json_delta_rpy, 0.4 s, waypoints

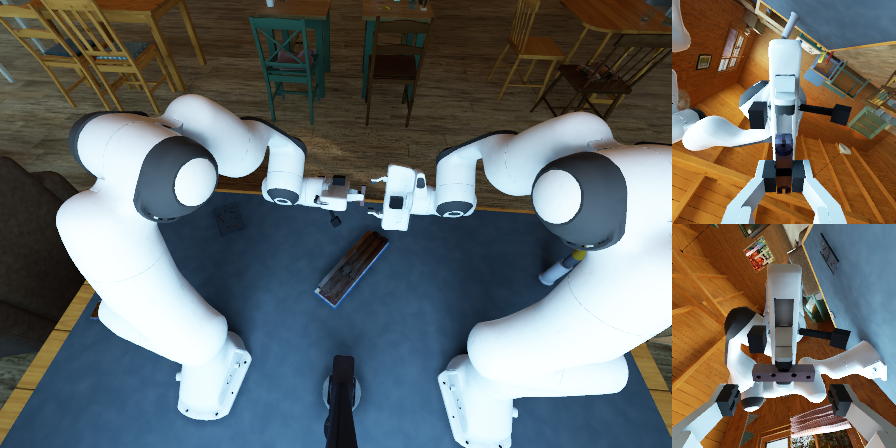R 490 -52 260, 0 100 0, -50 0 -87, 78. L 490 -10 260, -1 -100 0, 86 -1 -51, 12. Camera -87 7 904, 58 5 -81, 9 -100 0

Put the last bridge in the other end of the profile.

{"right": {"position": {"x": 7.4, "y": -79.8, "z": 2.9}, "rotation": {"roll": -4.2, "pitch": 0.5, "yaw": -0.2}, "grip": 0.72}, "left": {"position": {"x": -23.4, "y": 45.7, "z": -16.5}, "rotation": {"roll": 8.6, "pitch": -6.0, "yaw": -1.1}, "grip": 0.00}}
